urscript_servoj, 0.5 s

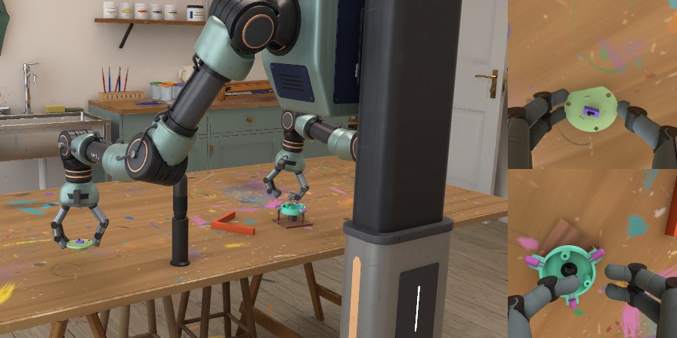R joints 20 3 80 7 -93 -34, 552 -238 70, 11 7 -99, 82 56 13, 26, tips 0 -22 130, 12 21 131, -12 21 130. L joints 23 18 69 17 -92 55, 532 384 50, 1 0 -100, -48 -88 0, 55, tips 0 36 145, 12 -35 147, -12 -37 147. Torso joints 781. Base. Camera -911 895 553, 80 -56 -21, -57 -82 3
servoj([0.3485, 0.0442, 1.3946, 0.1190, -1.6300, -0.5943]) # right
rq_move(203) # right
set_thumb([0.000, -0.022, 0.130]) # right
set_index([0.012, 0.021, 0.131]) # right
set_middle([-0.012, 0.021, 0.130]) # right
servoj([0.3953, 0.3203, 1.2021, 0.2925, -1.6048, 0.9580]) # left
rq_move(143) # left
set_thumb([0.000, 0.036, 0.145]) # left
set_index([0.012, -0.035, 0.147]) # left
set_middle([-0.012, -0.037, 0.147]) # left
set_torso([0.781])
set_base([0.000, 0.000, 0.0000])

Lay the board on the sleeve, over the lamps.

rq_move(202) # right
servoj([0.3578, 0.0666, 1.4429, 0.0633, -1.7879, 0.4679]) # left
rq_move(174) # left
set_thumb([0.000, 0.027, 0.144]) # left
set_index([0.012, -0.029, 0.145]) # left
set_middle([-0.012, -0.028, 0.146]) # left
